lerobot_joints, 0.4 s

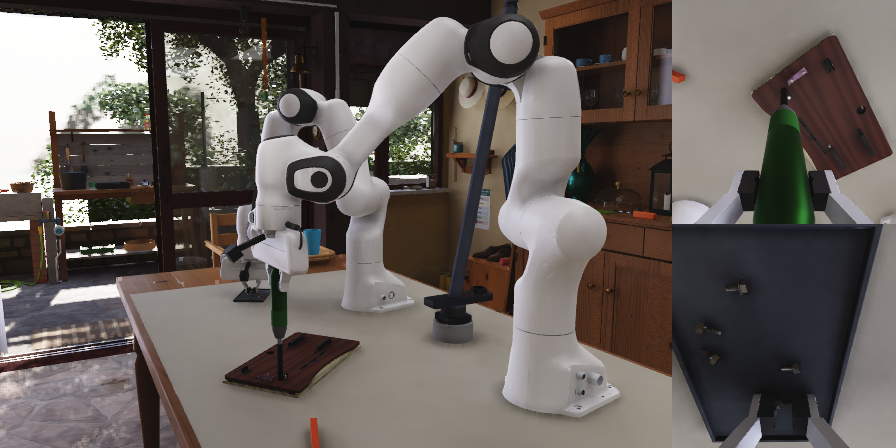R joints -48 21 0 154 -2 5 75, 327 -650 17, 0 -1 -100, 86 -51 1, 11. L joints 16 2 16 135 -2 42 37, 494 92 219, 3 -1 -100, 6 -100 1, 33. Camera 863 1145 487, -42 -90 -14, -90 43 -1
{"right_j1.pos": -48.3, "right_j2.pos": 21.0, "right_j3.pos": 0.4, "right_j4.pos": 154.1, "right_j5.pos": -2.2, "right_j6.pos": 4.9, "right_j7.pos": 75.1, "right_grip.pos": 13, "left_j1.pos": 15.6, "left_j2.pos": 2.1, "left_j3.pos": 16.2, "left_j4.pos": 134.8, "left_j5.pos": -1.5, "left_j6.pos": 41.8, "left_j7.pos": 36.5, "left_grip.pos": 41}

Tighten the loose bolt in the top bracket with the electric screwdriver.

{"right_j1.pos": -48.4, "right_j2.pos": 21.0, "right_j3.pos": 0.5, "right_j4.pos": 154.1, "right_j5.pos": -2.1, "right_j6.pos": 4.9, "right_j7.pos": 75.0, "right_grip.pos": 11, "left_j1.pos": 15.5, "left_j2.pos": 1.9, "left_j3.pos": 16.2, "left_j4.pos": 134.9, "left_j5.pos": -1.1, "left_j6.pos": 41.6, "left_j7.pos": 36.2, "left_grip.pos": 0}
